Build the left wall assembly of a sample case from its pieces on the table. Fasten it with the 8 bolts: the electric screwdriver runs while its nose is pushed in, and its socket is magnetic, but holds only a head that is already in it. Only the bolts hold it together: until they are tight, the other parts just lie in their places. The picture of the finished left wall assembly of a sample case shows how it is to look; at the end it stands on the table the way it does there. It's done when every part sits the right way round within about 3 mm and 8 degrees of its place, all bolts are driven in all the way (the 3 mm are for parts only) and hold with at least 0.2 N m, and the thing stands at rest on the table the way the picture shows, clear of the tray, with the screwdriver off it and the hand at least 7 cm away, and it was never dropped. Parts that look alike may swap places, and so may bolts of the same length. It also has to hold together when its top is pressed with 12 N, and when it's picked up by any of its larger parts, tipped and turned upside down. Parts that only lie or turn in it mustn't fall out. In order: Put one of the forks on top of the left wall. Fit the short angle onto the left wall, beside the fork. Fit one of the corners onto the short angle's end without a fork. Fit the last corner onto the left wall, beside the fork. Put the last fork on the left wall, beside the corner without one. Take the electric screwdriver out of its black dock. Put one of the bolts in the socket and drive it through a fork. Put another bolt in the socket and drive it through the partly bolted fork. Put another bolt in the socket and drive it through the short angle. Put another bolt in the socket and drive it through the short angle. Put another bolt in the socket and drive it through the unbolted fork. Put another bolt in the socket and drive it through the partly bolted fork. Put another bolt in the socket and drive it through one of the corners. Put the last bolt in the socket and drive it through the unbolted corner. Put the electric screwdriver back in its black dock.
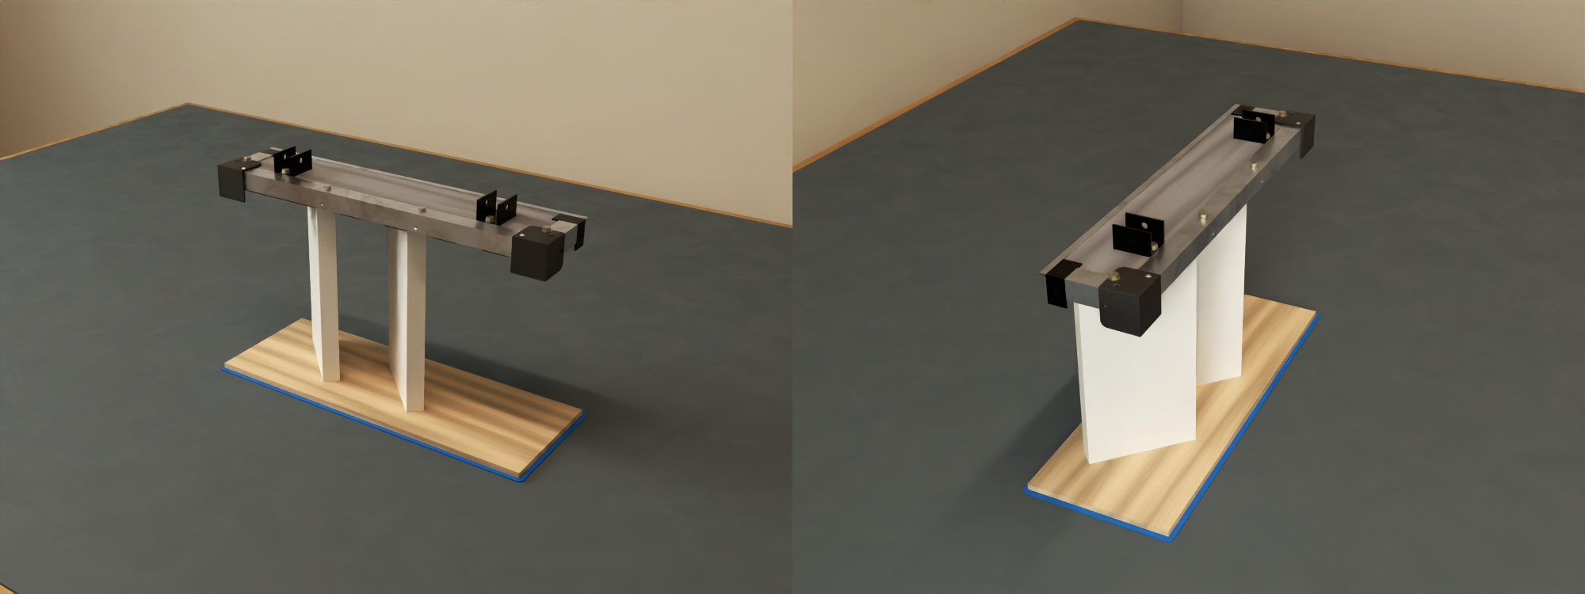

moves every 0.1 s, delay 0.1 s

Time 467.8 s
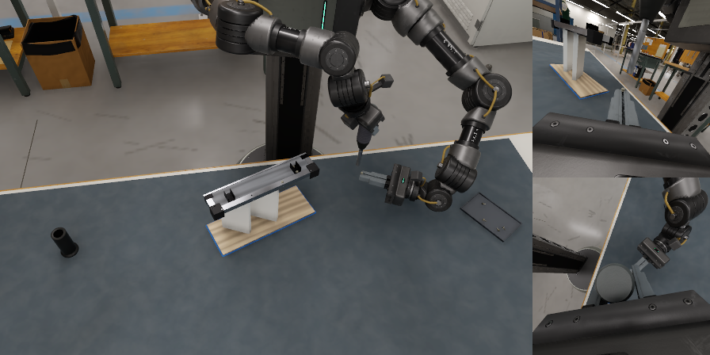C552 R566704453541586532563499422037e485641468 L567749451406501535535497594002e650702482

L492498504
hold
hold
hold
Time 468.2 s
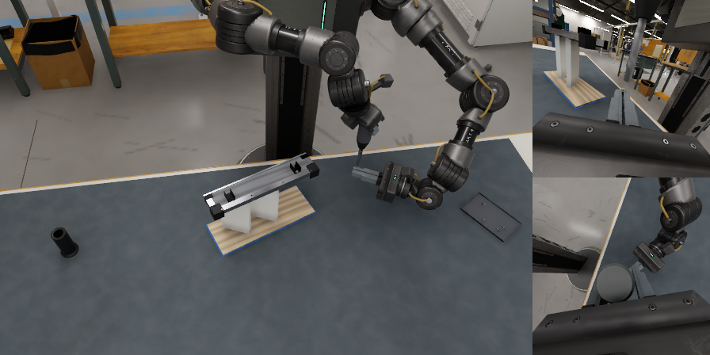C552 R566704454541586532563499422037e484641468 L563748453407500536536500593002e649703482

hold
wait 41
L500497500499500500509
L501493501
L502491501500499499500
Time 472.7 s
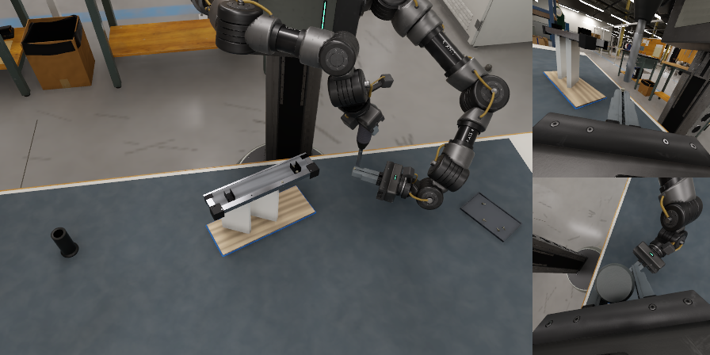C552 R566704453541586532563499422037e484641468 L563747453407500536536501593002e649703482

L502491501
L501492501500500500500
L500492500
L500494500
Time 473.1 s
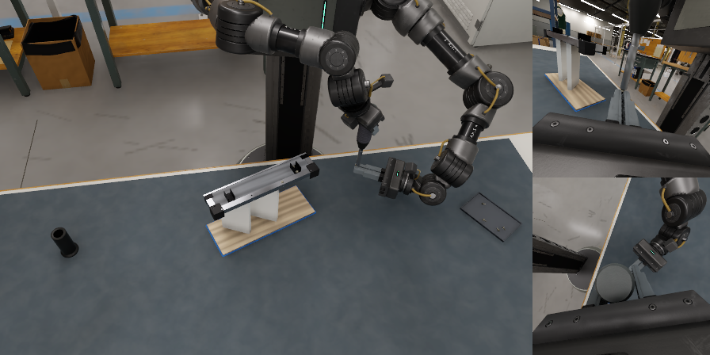C552 R566704454541586532563499422037e484641468 L564744453406500535535500594002e652701484

L500495500
L500495500
hold
L501498500
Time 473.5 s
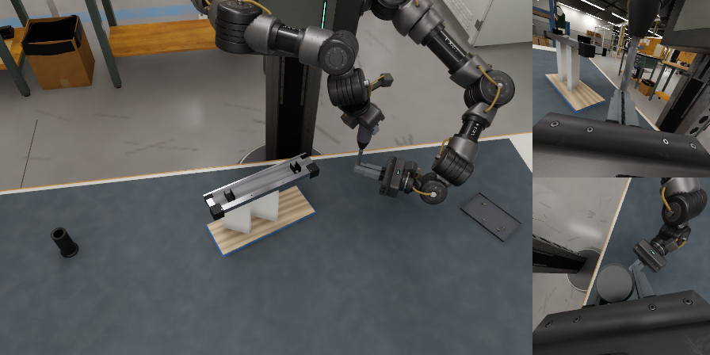C552 R566703453541585532563498422037e484641468 L564743453407501535536500593002e652701484

hold
hold
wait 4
L500497500
L501496499
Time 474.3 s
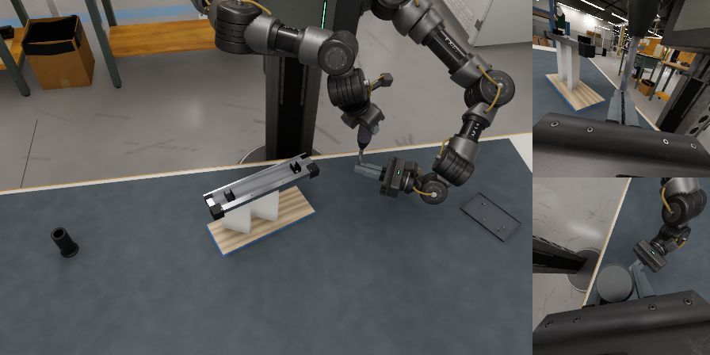C552 R567703453542585532563498422037e484641468 L564743453407501536536500593002e652700484

L502495499
L502496499
hold
L501496499
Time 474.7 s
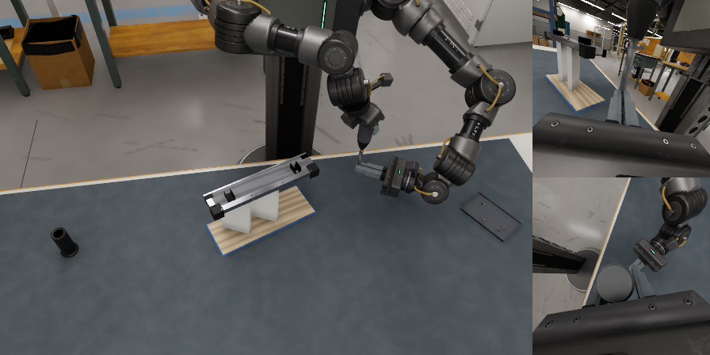C552 R566703453541585532563498422037e484640468 L565742452407501536536500593002e652700484

L501497500500500501509
hold
hold
hold
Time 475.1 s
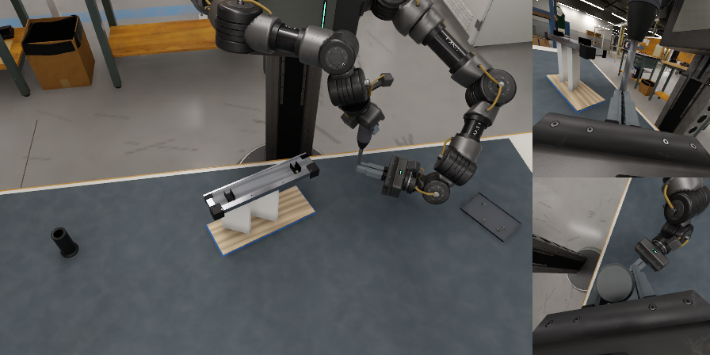C552 R566703453541585532563499422037e484641468 L565742452407501536536500593003e653700484

hold
hold
hold
hold
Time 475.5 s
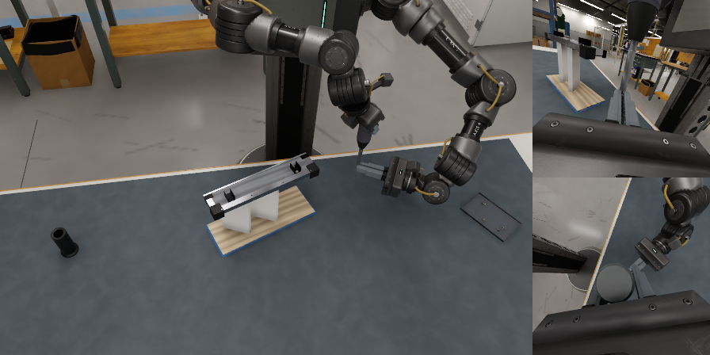C552 R566703453541586532563499423037e484640468 L565742452407501536536500593003e652700483

hold
hold
hold
hold
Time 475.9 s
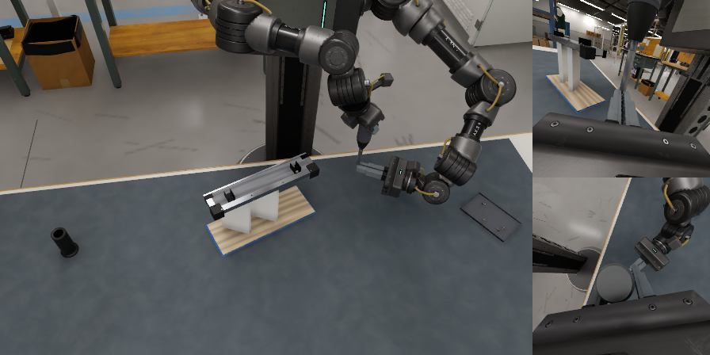C552 R566703453541585532563499422037e484640468 L565741452407501536536501593003e653700484

hold
hold
hold
hold
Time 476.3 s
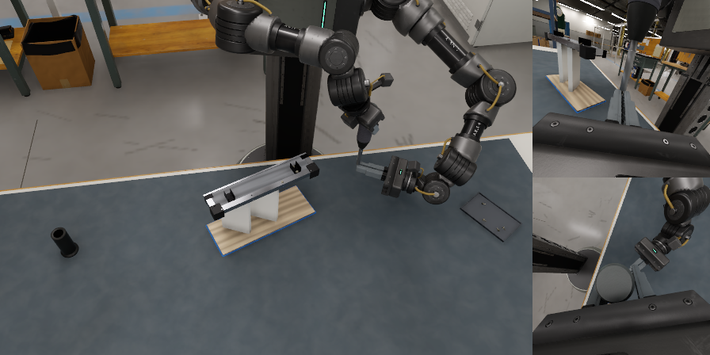C552 R566703453541585532563499422037e484640468 L565742452407501536536500593003e653700483

hold
hold
hold
hold
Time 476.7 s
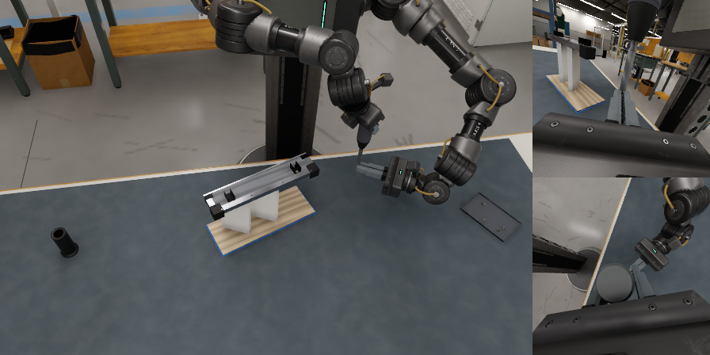C552 R566703453541586532563499422037e484640468 L565742452407501536536500593003e652700483

hold
hold
hold
hold
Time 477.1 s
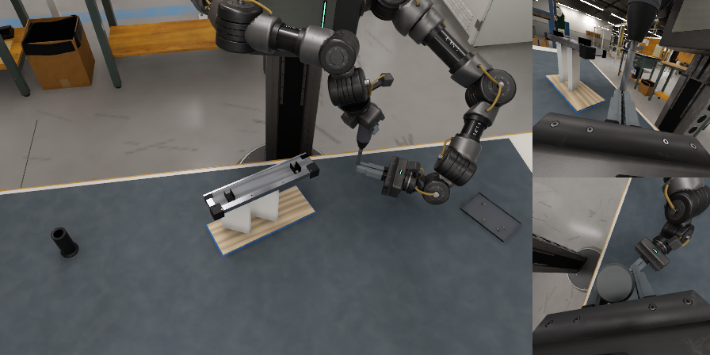C552 R566703453541585532563499422037e484640468 L565742452407501536536500593003e653699483

hold
hold
hold
hold
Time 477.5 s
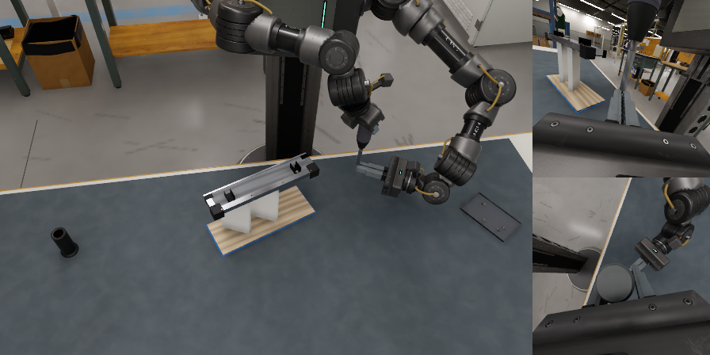C552 R566703453541586532563499422037e485640468 L565741452407501536536501593003e653700483

hold
hold
hold
hold
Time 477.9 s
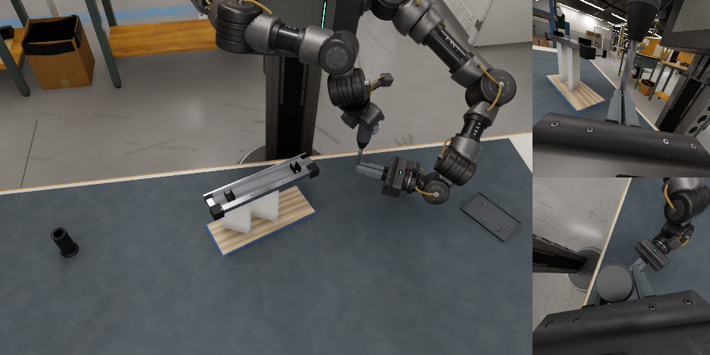C552 R566703453541585532563499422037e484640468 L565742452407501536536500593003e653700484

hold
hold
hold
hold
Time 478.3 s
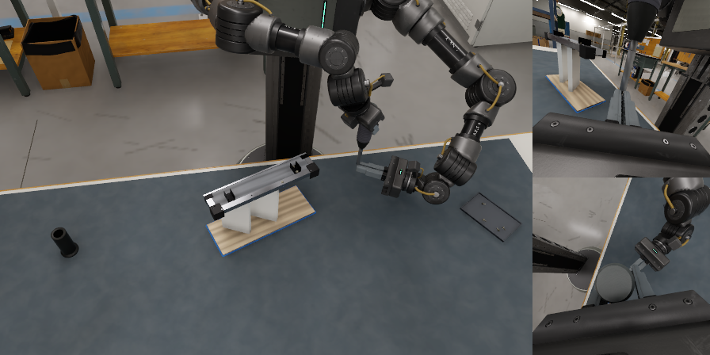C552 R566703453541585532563499422037e484640468 L565742452407501536536501593003e652700483

hold
hold
hold
hold
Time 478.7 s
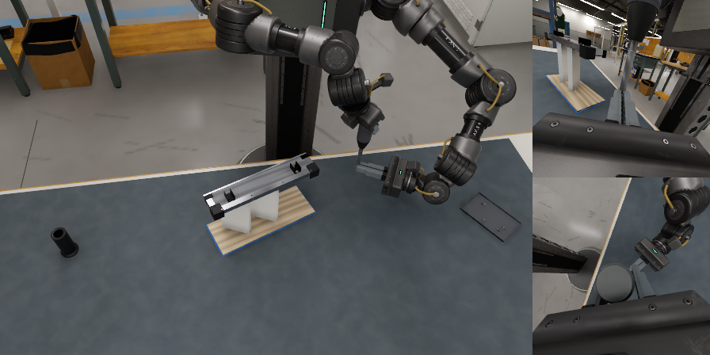C552 R566703453541585532563499422037e484640468 L565742452407501536536501593003e653700483

hold
hold
hold
hold
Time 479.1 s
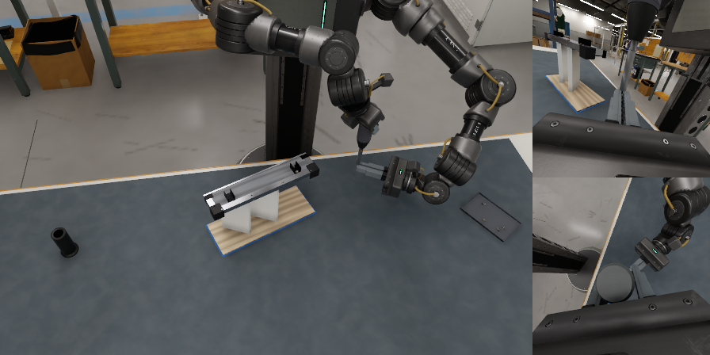C552 R566703453541585532563499422037e484641468 L565741452407501536536500593003e653700484

L500498501501500500515
L500499500500500500507
L500500500
L500503500
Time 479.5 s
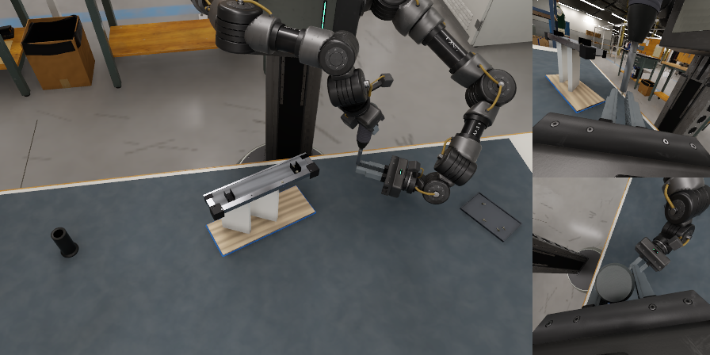C552 R566704453541585532563499422037e484641468 L565741452407501536536500593018e653699483

L499503501501500500497
L499503501
L500504501
R500492500 L503508500
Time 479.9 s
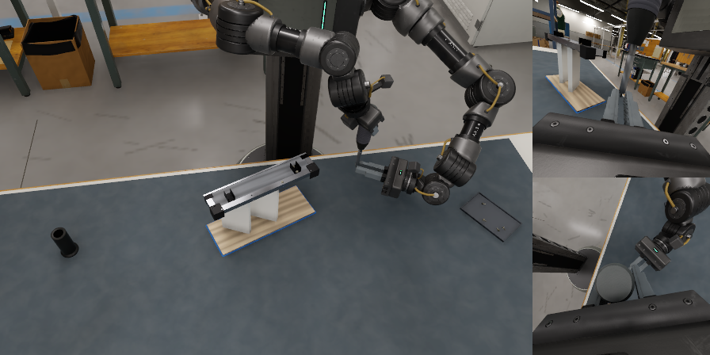C552 R566704454540586532563499422037e485641468 L565742452407500536536500593010e652700483

R500484499 L507512499
R495482497499501499500 L513511496501499499504
R488483494500502500500 L519505493502499499500
R480486487499503501500 L519501493506498497500
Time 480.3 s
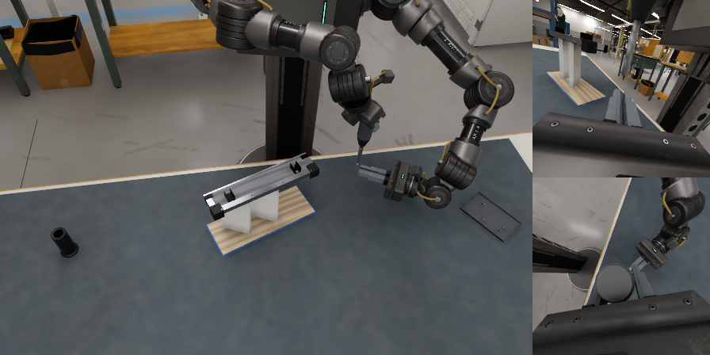C552 R566700453541586531563499422037e484638468 L568745451406500535535499594006e651700482

R473488482499504501500 L513499495512497496500
R466488477498506501500 L508499497518495494500
R460487474498507501500 L506498497524493492500
R456487473497508501500e466487499 L506497497528491490500
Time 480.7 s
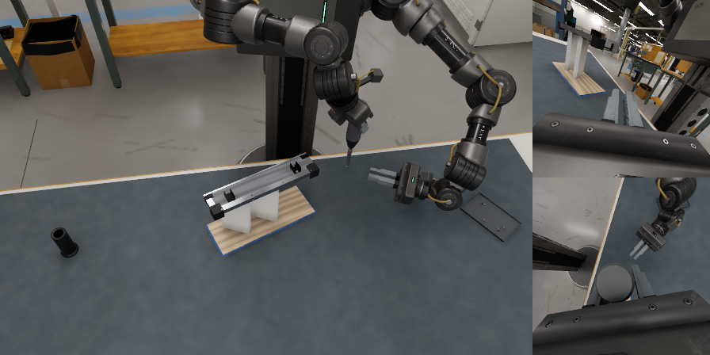C552 R556695446541587528558498419037e477635468 L574746449405500531531483594010e653700484

R457487475498508501500 L507496497531491490500e514506522
R456487475498508501500 L508497497533490490500
R456487476498508501500 L508497496533490489500
R453488476498509501500 L508498497533490489500
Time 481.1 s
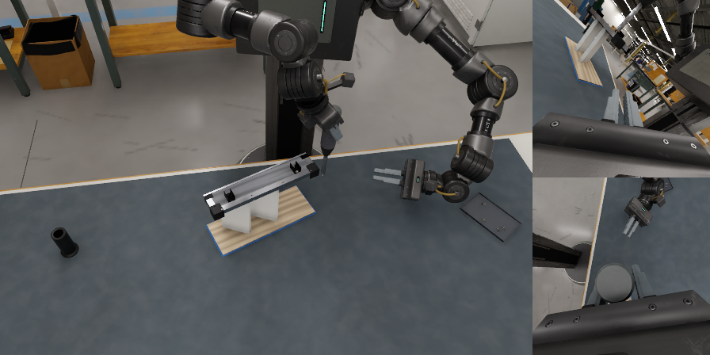C552 R538690435543588520548496413037e463630467 L577744447402502519514442580010e658703493

R452487478499509501500 L508497497532490489500
R450487479500510500500 L508498498533490489500
R451487481501510499500e467490507 L508498497534490489500
R452489483501511498500 L509498497534490489500
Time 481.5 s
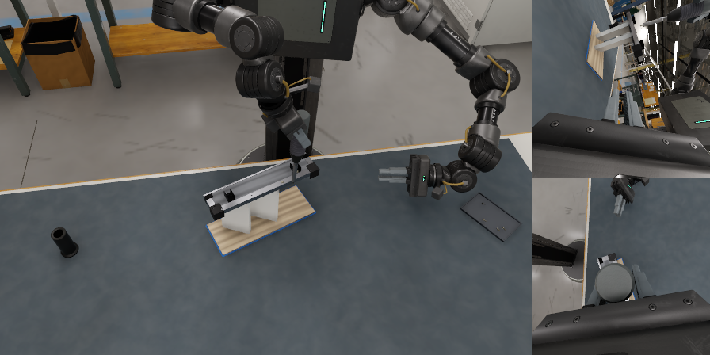C552 R519686425544589513537495407037e451627469 L580744446401512508493411546010e663703500

R456489485502510498500 L509498497533489489500
R461491488503509498500 L510500497532488489500
R467492490503508498500 L512501496532487489500
R476498493502507499500 L513502496532487489500
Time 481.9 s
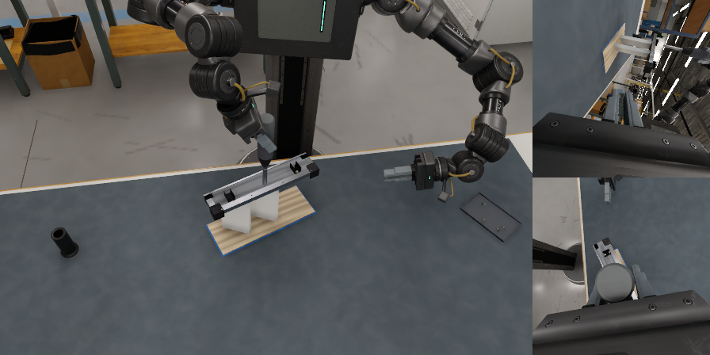C552 R501682419549587509523498403037e439625471 L584743444403525501475403498010e666701505

R484504495501504499500 L513502496531486489500
R490510497501502499500 L514502496531485489500
R495513499 L515504496530484488500
R499510500 L516504495529483488500
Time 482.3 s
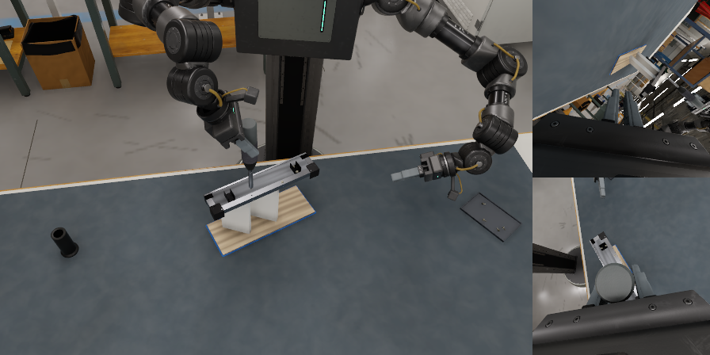C552 R493683416551586508516499401037e434627471 L590744443408540497467420451010e668698506

L517505495528483487500
L518506495528482487500
L519506495528481486500
L520507495528481485500
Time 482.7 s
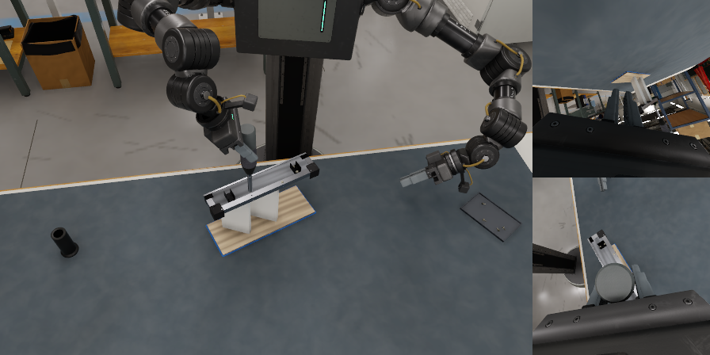C552 R493686416551586508516500401037e433629471 L597747440418557495472453416010e668695504

L521508494527481485500e495491482
Re498497502 L521508494526480485500e495484480
L521507495526480484500e494480478
L521505496525480484500e491478475
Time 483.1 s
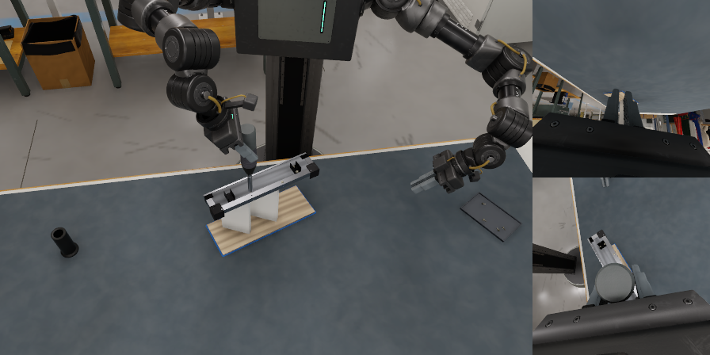C552 R493686416551586508516500401037e433629471 L605750438432573500493493400010e666691498

L522506496525479485500e488480473
L523506495525478486500e487479474
L523508496524477486500e486481475
L524507496522475486500e487482479
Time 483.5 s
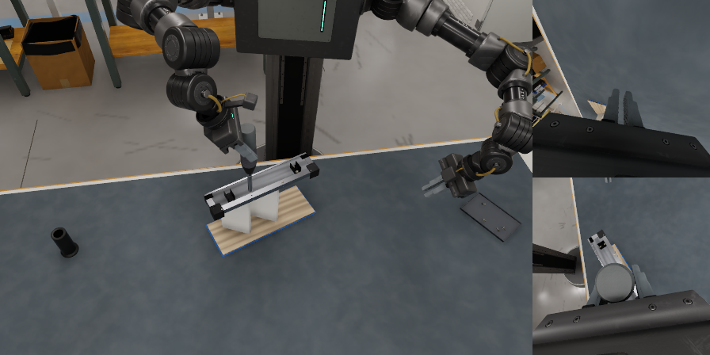C552 R493686416551586508516500401037e433628471 L614753436447584510525527407010e662682488

L525506496520473486500e488482482
L526506496518471487500e489484485
L525506495516470488500e490486487
L525506493514469488500e494486491
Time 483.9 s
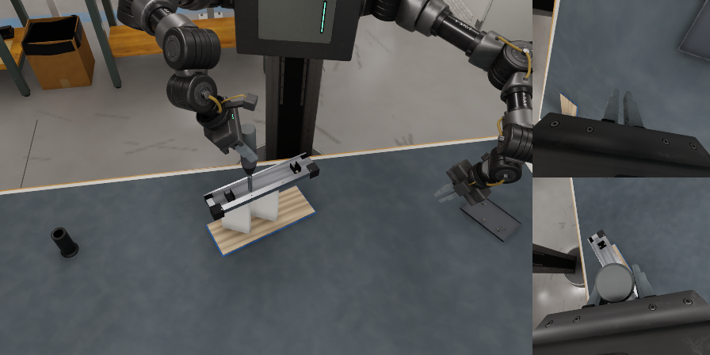C552 R493686416551586508516500401037e433628471 L624755434458589518562543434010e657675480

L525507493511469488500e498488496
L527505494508468488500e503489502
L528504494506466488500e506488506
L528506495504466488500
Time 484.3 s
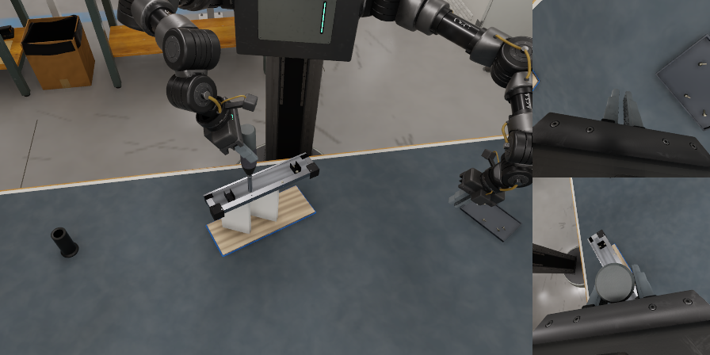C552 R493686416551586508516500401037e433628471 L635758431465592516589538476010e656670478

L528506495503466488500
L528504494502466488500
L529504494501466488500
L528504494501466488500e506499507
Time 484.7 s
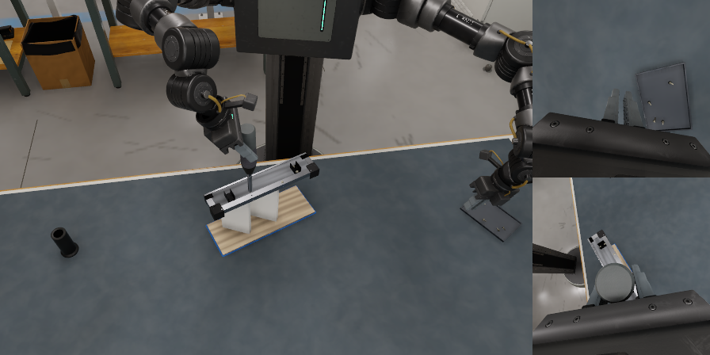C552 R493686416551586508516500401037e433628471 L647760429475597506594522524010e660670482

L528504495501467488500
L525503496501470489500
L523504496501473490500
L518507497501478492500
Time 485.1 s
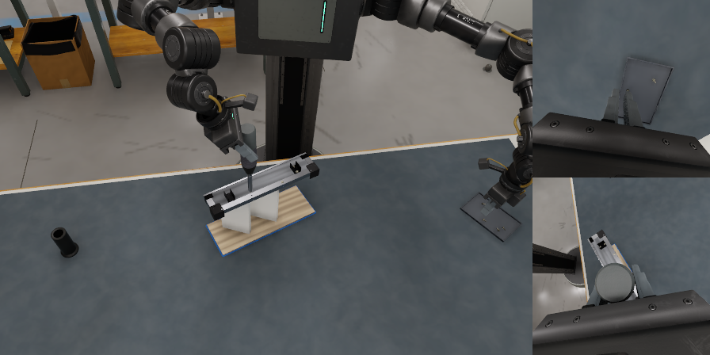C552 R493686416551586508516500401037e433628471 L658762427490600500576507565010e661670483

L513509498500483493500
L508513499500490496500
L504517499500496498500
L501514500
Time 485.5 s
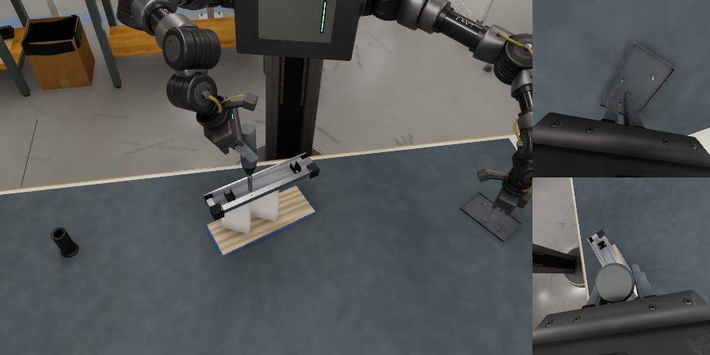C552 R493686416551586508516500401037e433628471 L664766426500600500557500582010e660673482

hold
hold
hold
hold
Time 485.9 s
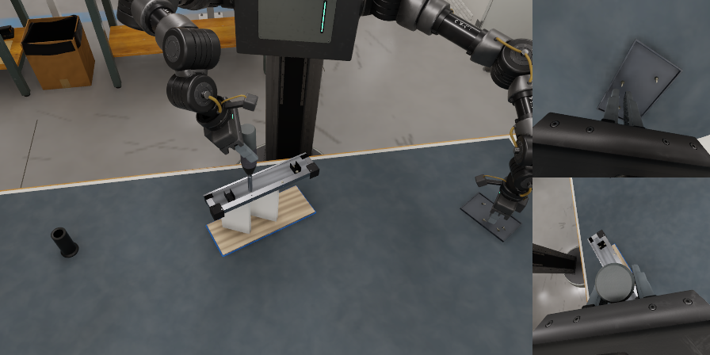C552 R493686416551586508516500401037e433628471 L664769426500600500557500582010e659675481

hold
hold
hold
hold
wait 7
